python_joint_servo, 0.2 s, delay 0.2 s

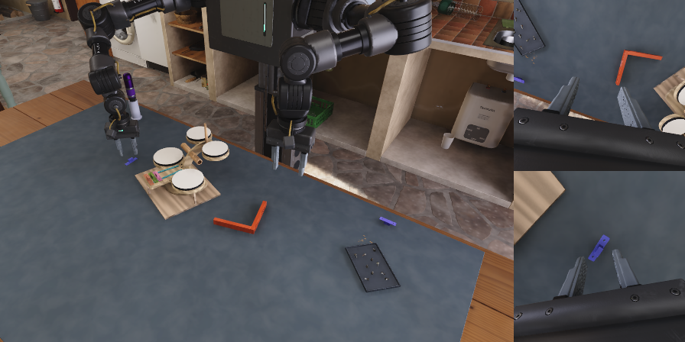R joints 79 33 -116 90 -58 -9 -79, 502 -280 45, 0 0 -100, 71 -70 0, 40. L joints 109 54 -118 112 -74 6 -21, 470 388 256, 0 0 -100, 23 -97 0, 60. Torso joints 807. Camera 1116 747 823, -64 -45 -62, -58 81 0
right.servo_j([1.382, 0.584, -2.025, 1.573, -1.010, -0.156, -1.383])
right.gripper.move(0.040)
left.servo_j([1.909, 0.941, -2.063, 1.949, -1.297, 0.107, -0.360])
left.gripper.move(0.060)
torso.move(0.807)

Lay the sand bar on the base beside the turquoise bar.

right.servo_j([1.314, 0.602, -1.891, 1.557, -1.096, -0.204, -0.747])
